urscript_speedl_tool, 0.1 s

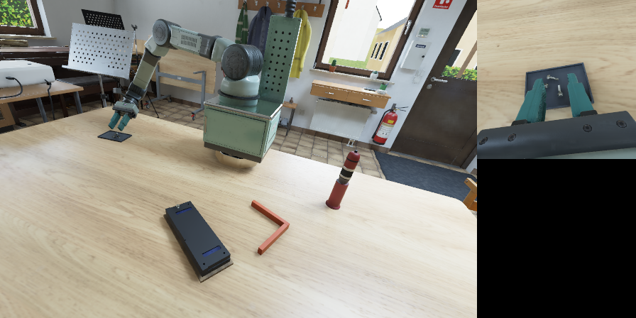R -505 416 927, -16 56 -81, -98 0 19, 34. Camera 458, 6 49 87, 99 -12 0

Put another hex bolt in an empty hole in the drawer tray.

speedl(in_tool([-0.009, 0.000, 0.005, -0.05, 0.02, -0.07]), a=5)
rq_move(216)
